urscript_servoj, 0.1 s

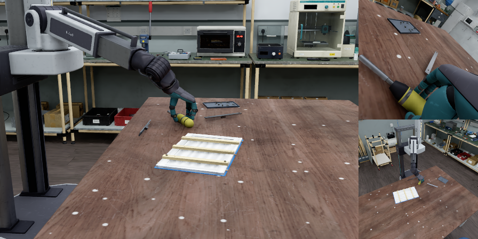R joints 32 75 146 39 -68 -78, 635 -232 783, -4 7 -100, 82 57 1, 35, tips 16 23 122, 21 75 123, 4 73 123, -12 72 120, -28 69 108. Torso joints 645. Base. Camera 753 -1671 1165, -9 96 -26, 100 9 0
servoj([0.5609, 1.3065, 0.146, 0.6818, -1.1850, -1.3668])
rq_move(158)
set_thumb([0.016, 0.023, 0.122])
set_index([0.021, 0.075, 0.123])
set_middle([0.004, 0.073, 0.123])
set_ring([-0.012, 0.072, 0.120])
set_little([-0.028, 0.069, 0.108])
set_torso([0.645])
set_base([0.000, 0.000, 0.0000])

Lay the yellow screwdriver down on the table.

rq_move(138)
set_thumb([0.015, 0.019, 0.122])
set_index([0.021, 0.077, 0.123])
set_middle([0.004, 0.076, 0.122])
set_ring([-0.012, 0.076, 0.119])
set_little([-0.028, 0.077, 0.108])
